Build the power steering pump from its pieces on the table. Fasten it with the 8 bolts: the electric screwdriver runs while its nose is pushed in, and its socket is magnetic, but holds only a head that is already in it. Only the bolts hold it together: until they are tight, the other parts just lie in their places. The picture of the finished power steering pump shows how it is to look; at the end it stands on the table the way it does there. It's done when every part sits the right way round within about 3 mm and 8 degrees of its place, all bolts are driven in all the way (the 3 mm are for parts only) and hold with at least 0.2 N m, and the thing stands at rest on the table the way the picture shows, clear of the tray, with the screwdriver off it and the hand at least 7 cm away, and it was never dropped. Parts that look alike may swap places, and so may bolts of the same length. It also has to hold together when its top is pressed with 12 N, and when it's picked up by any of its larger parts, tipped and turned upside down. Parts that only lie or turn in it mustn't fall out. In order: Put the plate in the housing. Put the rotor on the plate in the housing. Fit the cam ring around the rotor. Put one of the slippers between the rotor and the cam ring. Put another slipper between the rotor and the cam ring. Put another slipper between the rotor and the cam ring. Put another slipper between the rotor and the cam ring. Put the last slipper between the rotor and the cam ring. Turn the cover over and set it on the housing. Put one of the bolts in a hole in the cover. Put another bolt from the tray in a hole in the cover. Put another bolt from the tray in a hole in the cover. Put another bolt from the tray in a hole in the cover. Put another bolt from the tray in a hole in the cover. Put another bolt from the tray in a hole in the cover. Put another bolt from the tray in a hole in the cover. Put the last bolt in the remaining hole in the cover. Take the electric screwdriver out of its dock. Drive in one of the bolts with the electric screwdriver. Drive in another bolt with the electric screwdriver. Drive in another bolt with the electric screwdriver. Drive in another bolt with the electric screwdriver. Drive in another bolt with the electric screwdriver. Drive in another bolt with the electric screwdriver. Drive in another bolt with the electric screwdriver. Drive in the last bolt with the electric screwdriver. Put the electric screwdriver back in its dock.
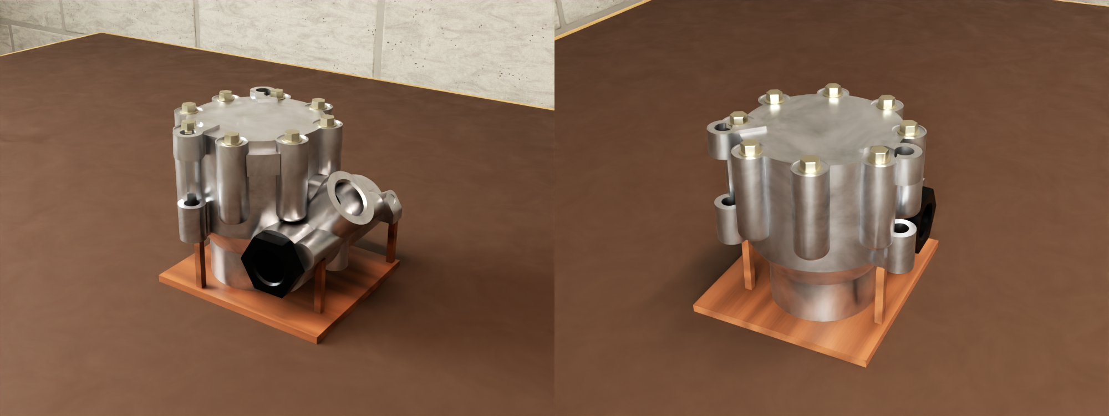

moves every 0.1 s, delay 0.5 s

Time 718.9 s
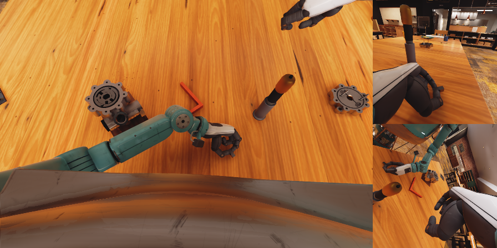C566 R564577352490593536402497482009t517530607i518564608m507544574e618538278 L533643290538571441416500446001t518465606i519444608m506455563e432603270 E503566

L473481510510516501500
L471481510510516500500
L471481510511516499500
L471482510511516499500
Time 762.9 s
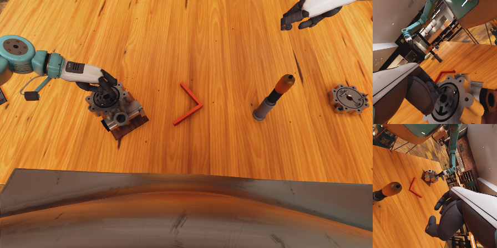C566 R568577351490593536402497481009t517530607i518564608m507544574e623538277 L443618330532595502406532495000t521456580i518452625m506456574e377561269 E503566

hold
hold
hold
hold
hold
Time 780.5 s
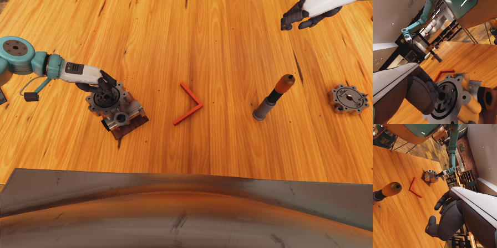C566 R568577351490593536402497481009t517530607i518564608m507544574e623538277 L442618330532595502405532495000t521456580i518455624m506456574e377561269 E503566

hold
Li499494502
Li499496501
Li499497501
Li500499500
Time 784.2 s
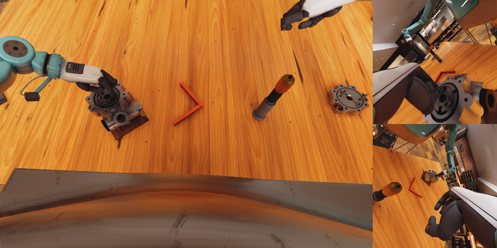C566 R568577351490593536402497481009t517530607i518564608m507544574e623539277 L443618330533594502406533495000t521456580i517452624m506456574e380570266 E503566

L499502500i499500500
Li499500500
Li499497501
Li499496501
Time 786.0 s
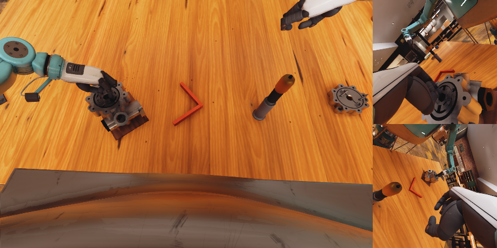C566 R568577351490593536402497481009t517530607i518564608m507544574e623538277 L443618330532595502406532495000t521456580i518458621m506456574e380570266 E503566

hold
hold
Li500502499
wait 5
Li500502499
hold
hold
Li500503499
hold
L499500501
L499499501i500502499
L499498500
L500497500i500500499
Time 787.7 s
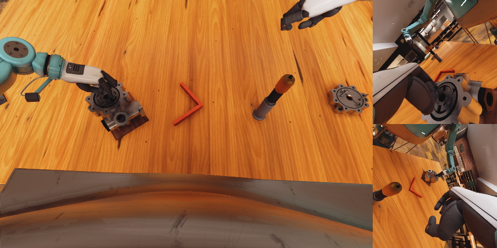C566 R568577351490593536402497481009t517530607i518564608m507544574e623538277 L443618330532595502406532495000t521456580i519459621m506456574e380570266 E503566

L500492500i500499500
L499489500i499497501
L500489500i499494503
L501492500i499494503
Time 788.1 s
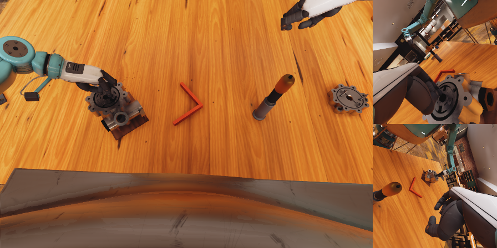C566 R568578351490593536402497481009t517530607i518564608m507544574e623539277 L443618330532595502405532495000t521456580i519460621m506456574e380570266 E503566

L500495500
Li499497501
hold
hold
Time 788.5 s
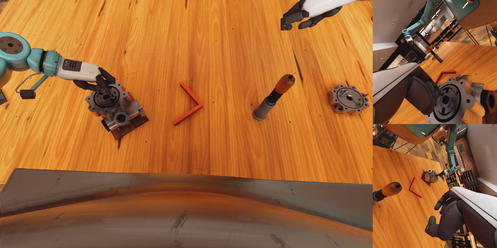C566 R568577351490593536402497481009t517530607i518564608m507544574e623538277 L442615330532595503405532495000t521456580i518458622m506456574e379568265 E503566

hold
Li500501500
hold
Li500501500
hold
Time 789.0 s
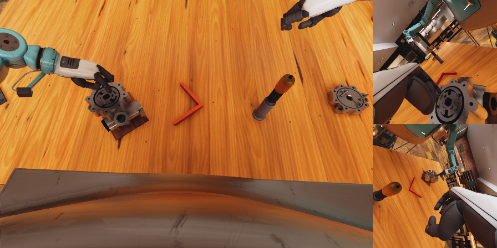C566 R568577351490593536402497481009t517530607i518564608m507544574e623538277 L443613330532595503406532495000t521456580i517452624m506456574e379568265 E503566

hold
hold
hold
hold
hold
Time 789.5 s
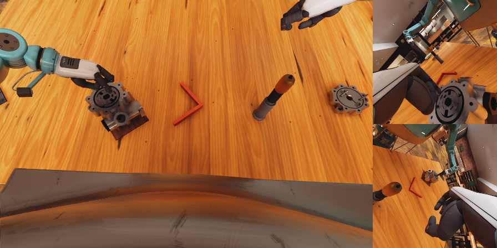C566 R568577351490593536402497481009t517530607i518564608m507544574e623538277 L443613330532595502406532495000t521456580i517453624m506456574e379568265 E503566

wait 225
Rt501498503i499503504m500500503
Rt501489511i499514513m499503518
Rt500475517i500529517m498522541
Rt500466514i502532512m498544545
Rt498472506i505525503m499553532
Rt498482499m500542511
Rt498492498i503505499m500523501
Rm500510499
hold
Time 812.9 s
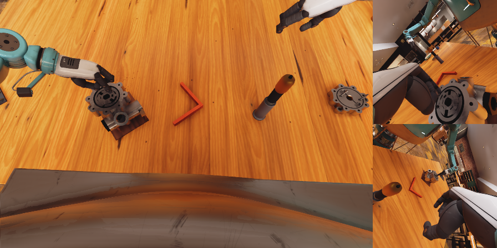C566 R568578351490593536402497481042t518513621i516587625m505553605e623538277 L443613330532595502406532495000t521456580i517453624m506456574e379568265 E503566

Ri500501500m500502500
hold
hold
hold
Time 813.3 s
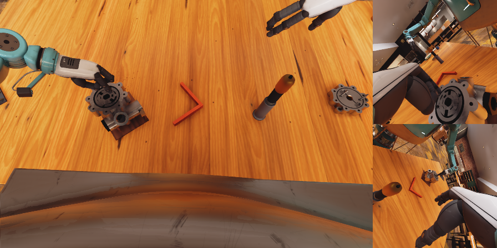C566 R568577351490593536402497481096t516489623i521605625m504604625e623538277 L443613330532595502406532495000t521456580i517453624m506456574e379568265 E503566

hold
hold
R501501500500501500500t500505501i500495501m500495500 L500498500
R503501500500502500500t500510501i500489501m500489500 L500495501
R506503499499505500500t500512501i500489500m500488500 L500490503
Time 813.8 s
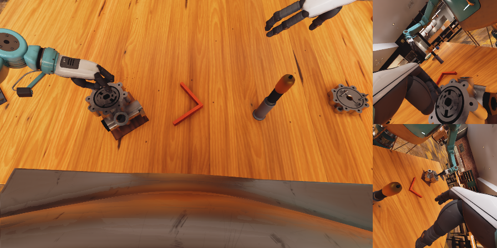C566 R568577351490593536402497481096t515488623i521605625m504606625e623538277 L443613330532595502406532495000t521456580i517453624m506456574e379568265 E503566

R510505499499508500500t500513500i500493499m500488500 L500484506
R514507499499512499500t499512500i500493499m500488500 L499480508
R518508499498515499500t499512500i500489500m500488500 L499479509
R520509498498517499500t500506500i500489500m500490500 L499481509
R522510499498518499500t500505500i500495500m500495500 L499486508
R523510499498519499500t500504500i500497500m500497500 L499491506
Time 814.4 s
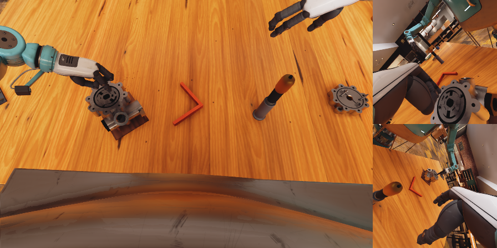C566 R569578351491593535401496485083t516497624i521593626m504597625e624539276 L443611330532595503406532495000t521456580i517453624m506456574e379567266 E503566

R523510499497519500500t500505500i500497500
R523509499497519500500t501512499i500492499m500496499 L500499501
R523509499497519500500t501516498i500489499m500494499
R524509499498519500500t500498500i500502500m500501500
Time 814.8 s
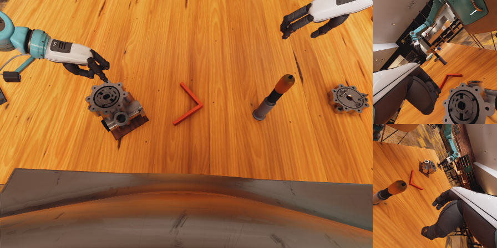C566 R577581350500594534400498506057t515510624i521582626m504583625e627539270 L442603334532595503406532495000t521456580i517453624m506456574e379565269 E503566

R525509499498519500500m500502501
R524509498498519500500
R524508499497519500500m500501500
R524507499497519500500t500498500
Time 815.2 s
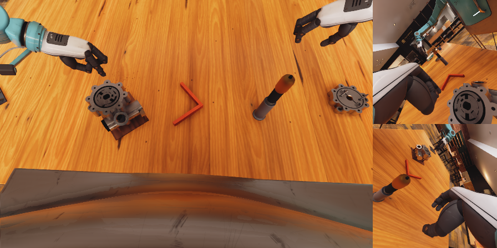C566 R587586350509595529406499533047t515517624i521578625m504579625e630539264 L442600336532595503406532495000t521456580i517453624m506456574e380565270 E503566

R524508500498519501500
R524508500498519501500
R524508499498519501500
R524508499498519501500e502496496
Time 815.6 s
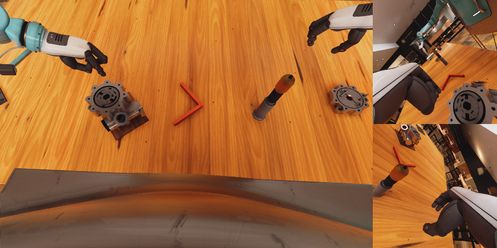C566 R597589349516596522418500558048t515516624i521579625m504579626e632538259 L442600336532595503406532495000t521456580i517453624m506456574e380565270 E503566

R525508499498519501500
R525507500498519501500
R525508499498519501500
R525509499499519502500
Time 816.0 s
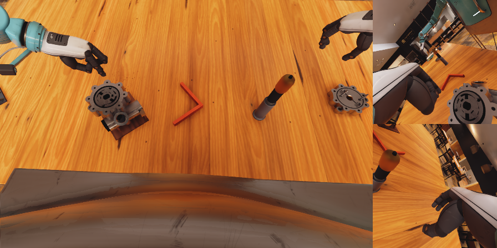C566 R607593348520597513437502578050t515514624i521579625m504579625e633538256 L442600336532595503406532495000t521456580i517453624m506456574e380565270 E503566

R525510499499519502500
R524510499499519502500
R524510499499519502500
R524511499499519502500
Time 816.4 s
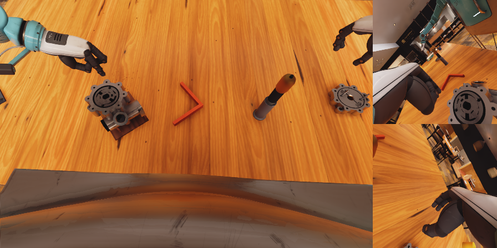C566 R614595348521598504462504592050t515514624i521579625m504579625e629536255 L438599337532595502405532495000t521456580i517453624m506456574e375564273 E503566

R524512499499519502500
R523512499499519502500
R522513500499519502500
R522513500499519502500
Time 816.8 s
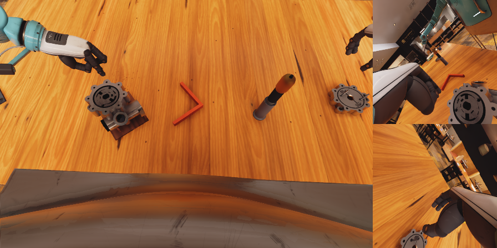C566 R624599348518598497489505599050t515514624i521579625m504579625e629537255 L437599338532595502405532495000t521456580i517453624m506456574e375564273 E503566

R523514499500519502500
R522515499500519502500
R521515499500519502500
R520517499500518502500
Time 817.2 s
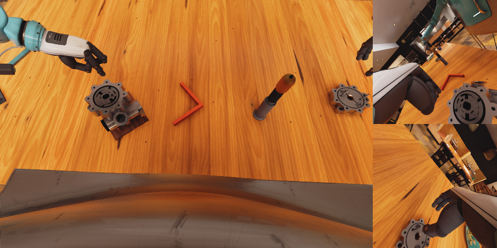C566 R634604347512599491517507598050t515514624i521579625m504579625e629539256 L437599338532595502405532495000t521456580i517453624m506456574e375564273 E503566

R519518499501518502500
R518519499501519502500
R516519499501519502500
R514521499501518501500
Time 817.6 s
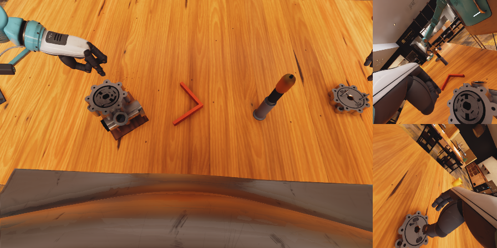C566 R643610346506599488543509590050t515514624i521579625m504579625e627541260 L437599337532595502405532495000t521456580i517453624m506456574e375564273 E503566

R512521499501516501500
R510520499501512501500
R507517499501509501500e491507511
R504514499500506500500
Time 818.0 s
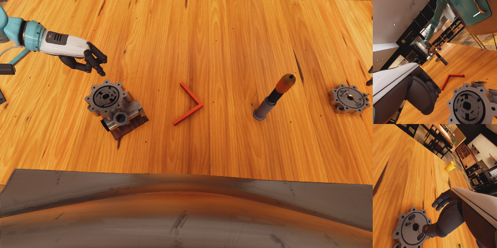C566 R651618346499599487565510575050t515514624i521579625m504579625e625544264 L437599338532595502405532495000t521456580i517453624m506456574e375564273 E503566

R502509499500503500500
R501506499
hold
hold
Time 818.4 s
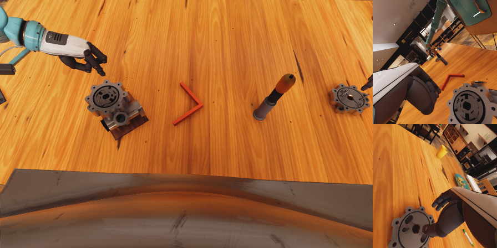C566 R656626345494599490581511558050t515514624i521579625m504579625e621549270 L437599338532595502405532495000t521456580i517453624m506456574e375564273 E503566

R500500500
hold
hold
hold
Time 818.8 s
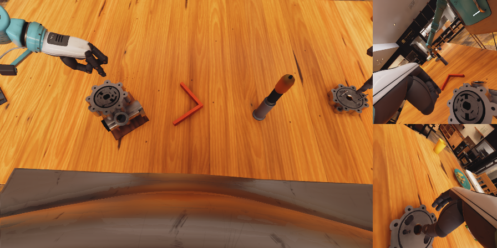C566 R661632345493599490583512554050t515514624i521579625m504579625e624552272 L442601336532595502406532495000t521456580i517453624m506456574e380565270 E503566

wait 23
R500501500
R500503500
R500506500
R500510500
R500514500
R500516500
R500516500
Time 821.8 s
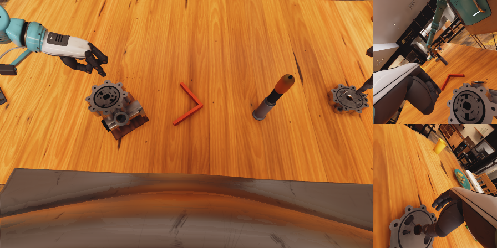C566 R661632345493599490583511554050t515514624i521579625m504579625e624552272 L442601336532595503406532495000t521456580i517453624m506456574e380565270 E503566

R500516500
R501514499
R500510500
R500506500
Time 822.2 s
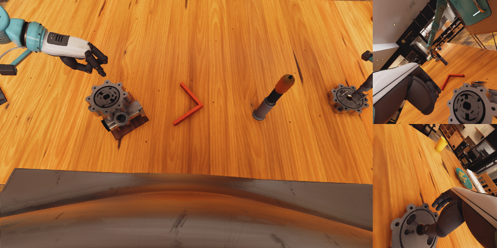C566 R661637344493599490583512554050t515514624i521579625m504579625e622555273 L442601336532595503406532495000t521456580i517453624m506456574e380565270 E503566

R500503500
hold
hold
Ri500496500m500495500
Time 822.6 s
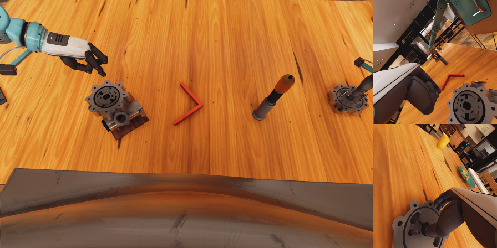C566 R662643344493599490583512554050t515514624i521579625m504580625e619559276 L442601336532595502406532495000t521456580i517453624m506456574e380565270 E503566

Ri500495500
Ri500495500m499500500
Ri500495500m500501500
Rt500502500i500499500m500498500
Rt501513499i500493499m500493499
R500500500t501523496i500488497m500490498
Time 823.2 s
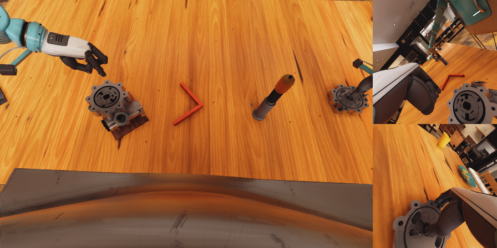C566 R662644345493599490583512554049t515515624i521579625m504579625e618560277 L442601336532595503406532495000t521456580i517453624m506456574e380565270 E503566

R500498500t502528494i500484496m500489497
R500494500m500489497
R500489500t501528493i500484496m500487497
R500485501
R500481501
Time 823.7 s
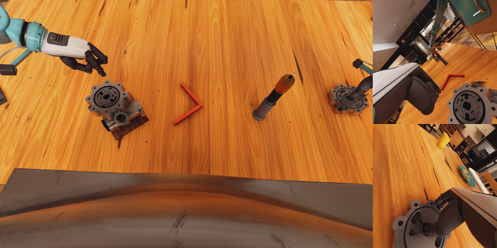C566 R662644344493599490583512554044t515516624i521573625m504578626e618560277 L442601336532595502406532495000t521456580i517453624m506456574e380565270 E503566

R500482500m499489497
R500486500
R500492500
hold
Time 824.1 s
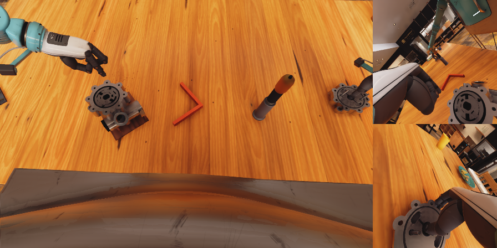C566 R657641345493599490584511554042t516518625i521572625m505577625e614558276 L437600338532595502405532495000t521456580i517453624m506456574e375564273 E503566

R500497500
hold
hold
hold
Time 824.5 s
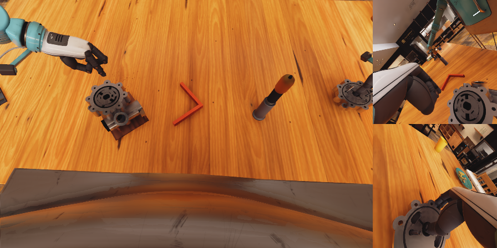C566 R662636345493599490583511554041t516518625i521572625m505576625e622555273 L442600336532595503406532495000t521456580i517453624m506456574e380565270 E503566

hold
hold
hold
hold
hold
hold
hold
hold
hold
hold
hold
hold
hold
hold
hold
hold
hold
hold
hold
hold
hold
hold
Rt500528492
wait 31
Lt500500504i499494502m500500502
Lt498506524i498470504m499495515
Lt496529540i500440497m498470536
Lt496560533i502433486m498440537
Lt495572506i503445479m498428520
Lt499554488i505471482m500440498
